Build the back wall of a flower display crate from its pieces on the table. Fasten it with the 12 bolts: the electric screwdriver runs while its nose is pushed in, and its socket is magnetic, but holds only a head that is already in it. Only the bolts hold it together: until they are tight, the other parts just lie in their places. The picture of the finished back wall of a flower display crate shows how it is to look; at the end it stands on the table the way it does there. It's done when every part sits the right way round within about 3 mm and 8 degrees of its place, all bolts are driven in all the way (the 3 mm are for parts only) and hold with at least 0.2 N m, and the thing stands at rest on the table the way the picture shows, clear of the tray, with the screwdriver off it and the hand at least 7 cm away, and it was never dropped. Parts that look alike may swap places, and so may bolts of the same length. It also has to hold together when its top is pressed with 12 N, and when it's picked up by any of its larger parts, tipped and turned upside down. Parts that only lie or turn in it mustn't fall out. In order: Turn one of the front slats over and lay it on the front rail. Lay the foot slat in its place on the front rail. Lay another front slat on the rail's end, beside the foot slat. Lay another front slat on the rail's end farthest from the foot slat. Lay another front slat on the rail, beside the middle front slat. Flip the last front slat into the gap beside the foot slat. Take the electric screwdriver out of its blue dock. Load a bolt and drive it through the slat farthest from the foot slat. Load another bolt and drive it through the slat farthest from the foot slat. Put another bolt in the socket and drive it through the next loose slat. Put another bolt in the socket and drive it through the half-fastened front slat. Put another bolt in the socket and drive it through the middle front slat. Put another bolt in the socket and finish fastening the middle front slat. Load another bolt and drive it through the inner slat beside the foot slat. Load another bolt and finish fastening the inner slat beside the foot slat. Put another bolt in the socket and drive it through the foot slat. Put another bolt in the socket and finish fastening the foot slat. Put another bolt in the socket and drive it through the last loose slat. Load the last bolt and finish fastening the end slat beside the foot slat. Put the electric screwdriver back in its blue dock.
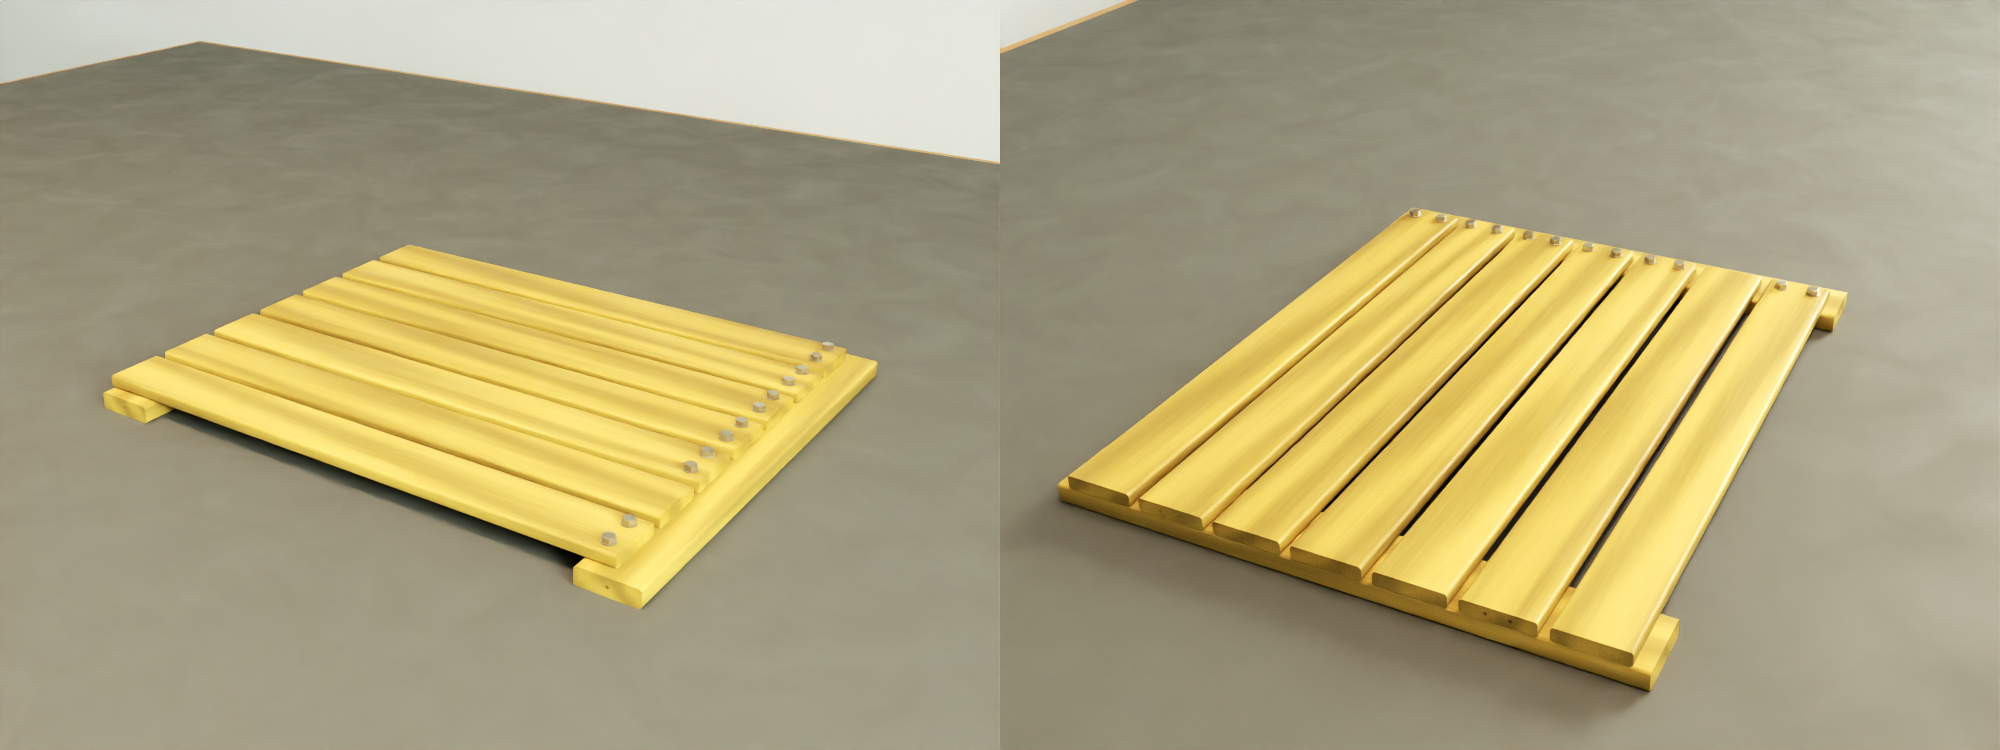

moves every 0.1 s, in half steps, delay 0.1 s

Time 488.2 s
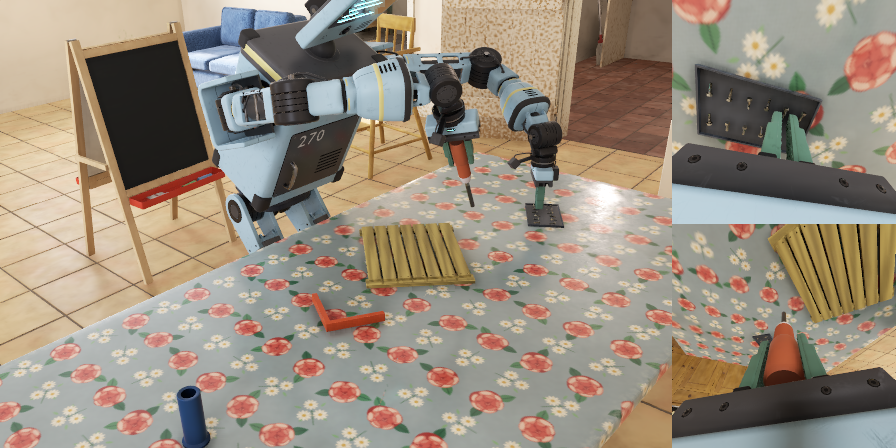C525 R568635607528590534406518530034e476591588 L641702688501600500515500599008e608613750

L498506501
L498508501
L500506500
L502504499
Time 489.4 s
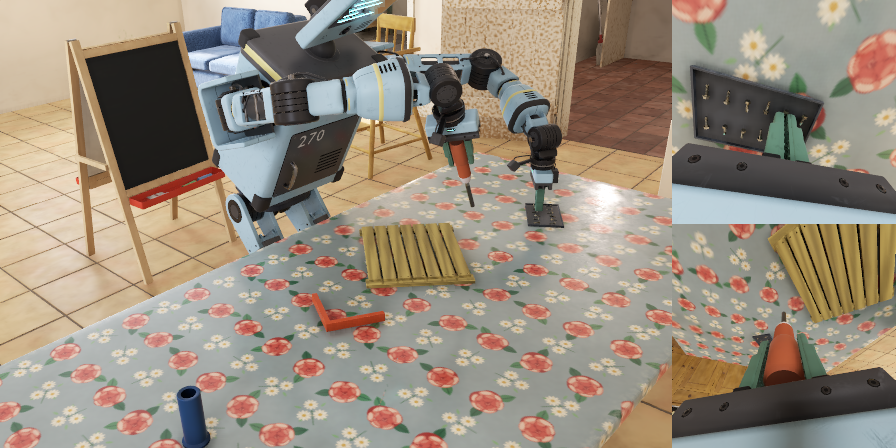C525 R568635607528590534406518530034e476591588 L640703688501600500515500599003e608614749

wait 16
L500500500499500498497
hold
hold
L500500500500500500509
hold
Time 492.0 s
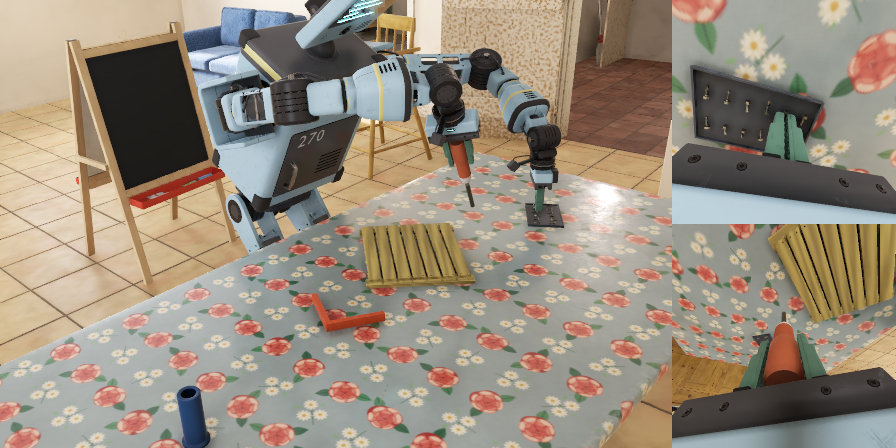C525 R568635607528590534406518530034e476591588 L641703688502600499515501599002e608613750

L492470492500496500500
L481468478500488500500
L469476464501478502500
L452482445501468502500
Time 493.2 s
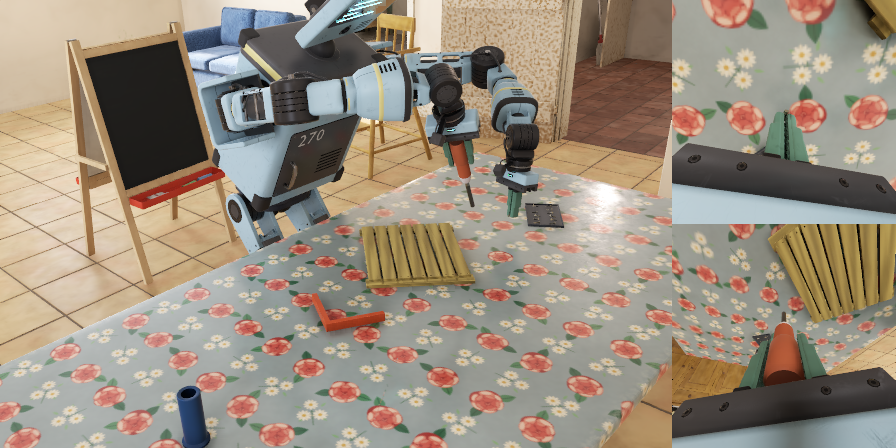C525 R568635607528590534406518530034e476591588 L609693653488598486447506585002e607610730

L428488416463466549500
L428486416460472553500
L428486416457480552500
L432484421457488547500
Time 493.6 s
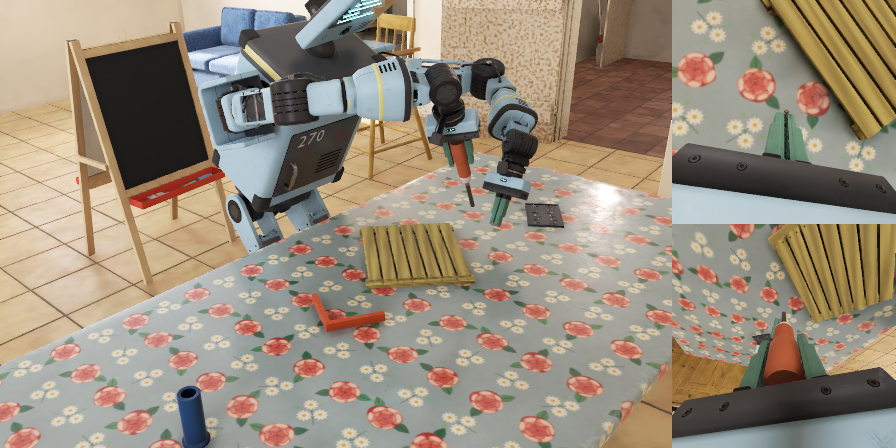C525 R568635607528590534406518530034e476591588 L595691637464585460429503570002e607619730

L439484431459494540500
L455488448465496531500
L471492465476498519500
L485494480487498510500e494520496
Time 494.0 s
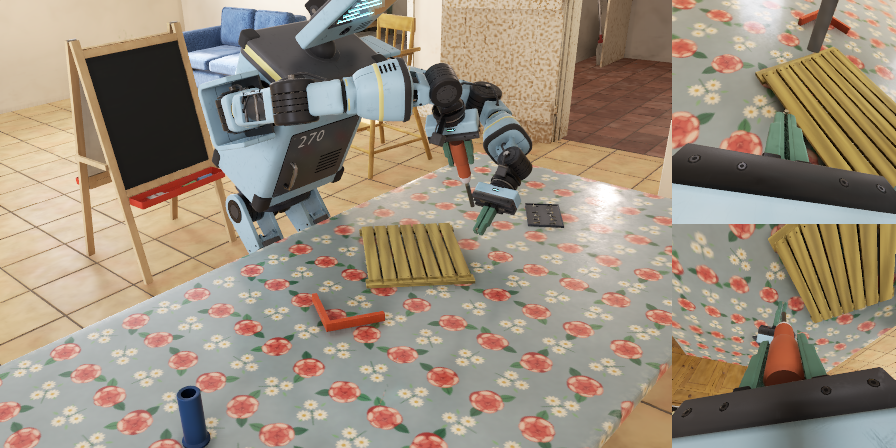C525 R568635607528590534406518530034e476591588 L581687621445554436424500565002e603637729

hold
hold
hold
hold
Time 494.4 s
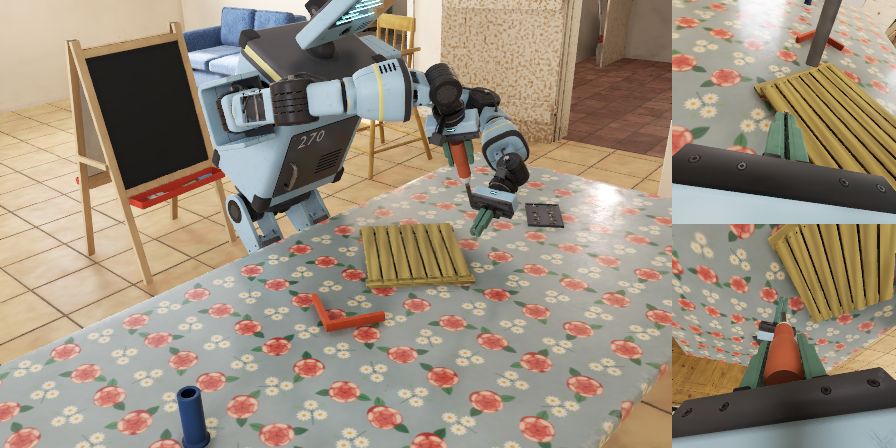C525 R568635607528590534406518530034e476591588 L580687619444550434423500564002e603637729

hold
R500500500
R500506500
R499514498
R500528496
R500538496
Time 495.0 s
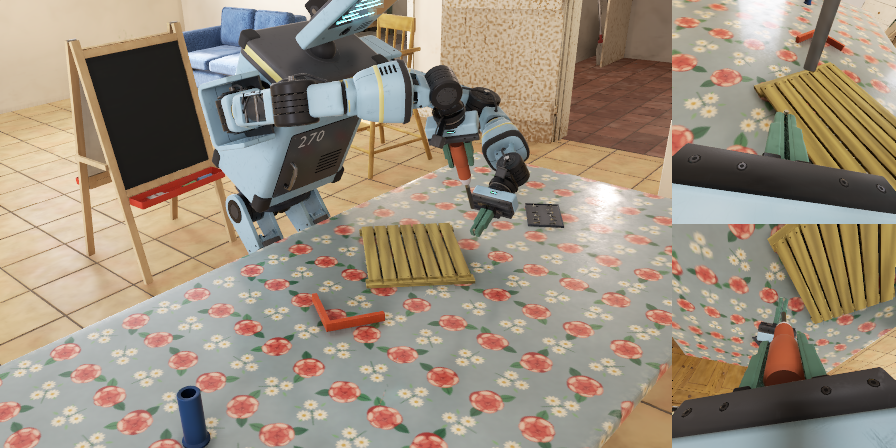C525 R568637607528590534406518530034e476593587 L580687619444550434424500564002e603637729

R501538497
R502532499 L500500500
R502520499
R501510502
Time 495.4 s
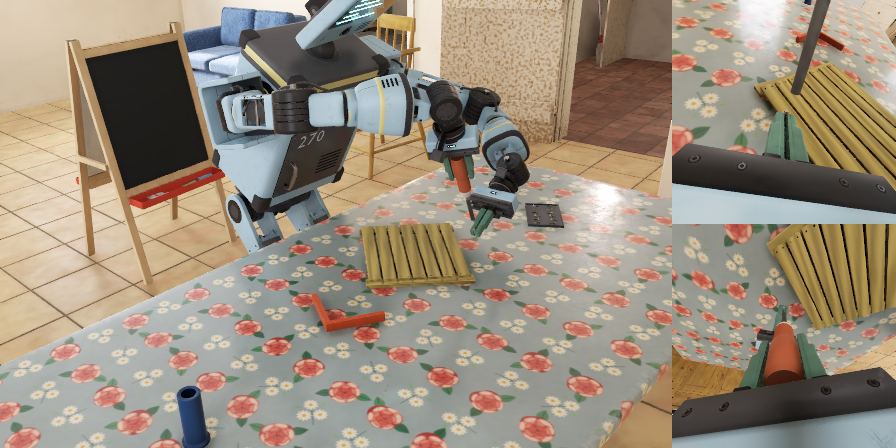C525 R569644607528590534406518530034e476596586 L580687619444550434424500564002e603637729

R501502502
hold
hold
hold
hold
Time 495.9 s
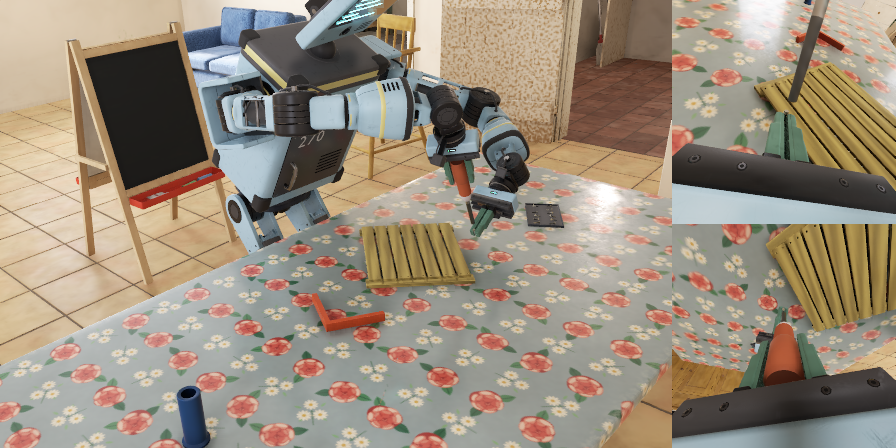C525 R569646607528590534406518530034e476597586 L580687619444550434424500564002e603637729

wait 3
Le497512503
Le493526505
Le490534507
Le490534507
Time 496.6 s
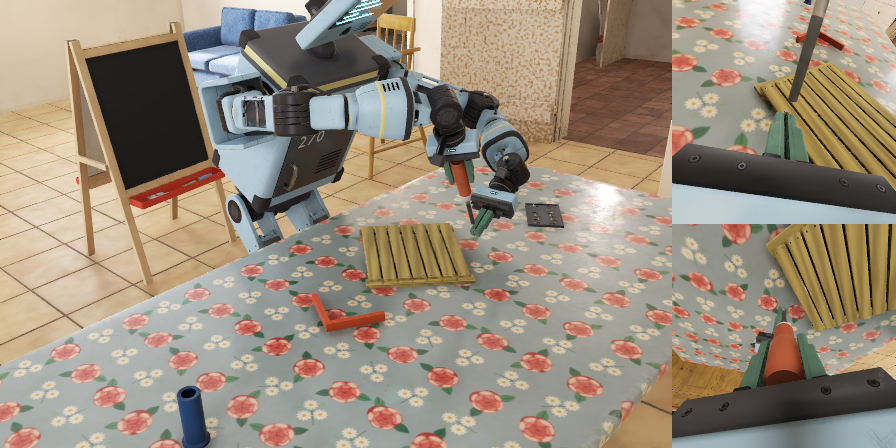C525 R569646607528590534406518530034e476597586 L580687619444550434424500564002e602642730

Le487534506
Le486534504
Le486534502
hold
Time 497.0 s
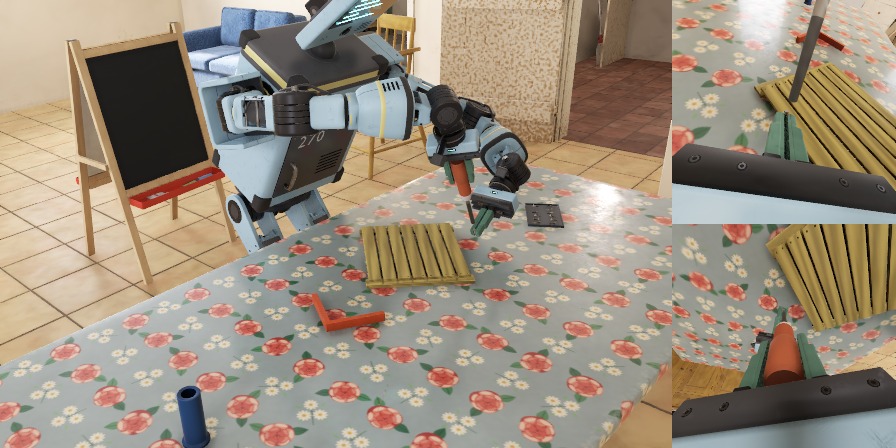C525 R569646607528590534406518530034e477597586 L580687619444550434424500564002e599649731

hold
hold
hold
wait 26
R499502498
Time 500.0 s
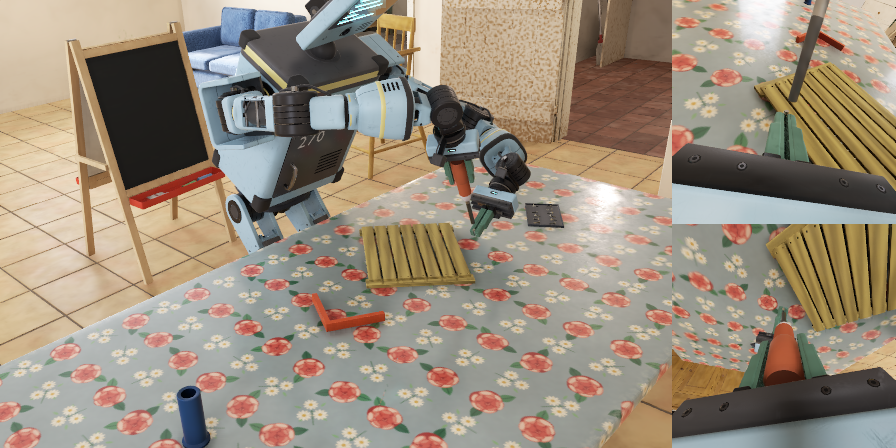C525 R569646607528590534406518530034e477597586 L580687619444550434424500564002e599650731

R499508498
R501514497
R503514501
R502512504
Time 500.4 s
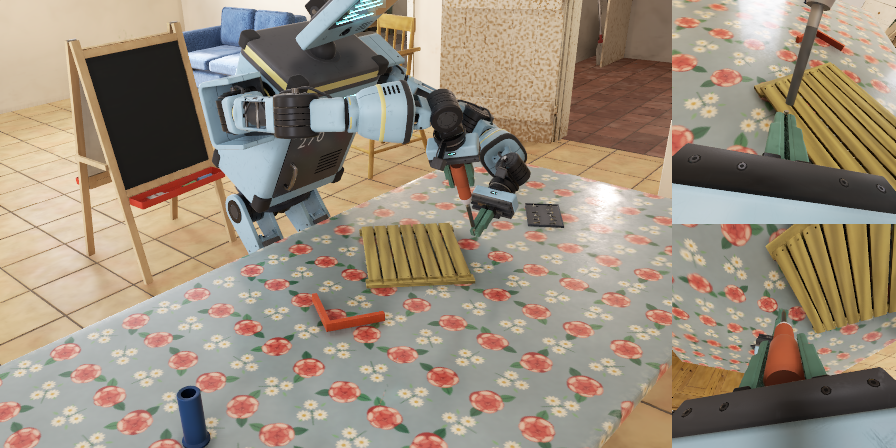C525 R569648606528590534406518530034e477598586 L580687619444550434424500564002e599650731

R502508504
R501506502
R503506501
R503510503
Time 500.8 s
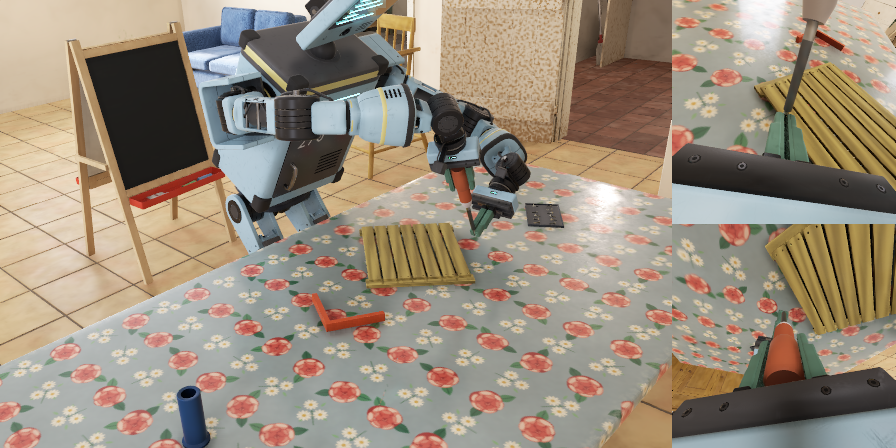C525 R570651607528590534406518530034e477599586 L580687619444550434424500564002e599650731

R505514507
R506516508 L499496498498500501509
R503510507
hold
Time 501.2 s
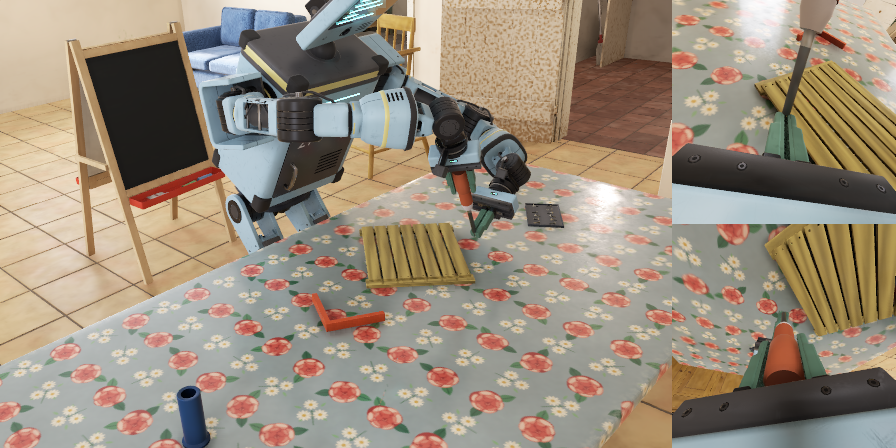C525 R570653608528590534406518530034e478600587 L580688620444551434423500564003e599650731

R502504504 L497492497
R503506501
R501506502
R498504501
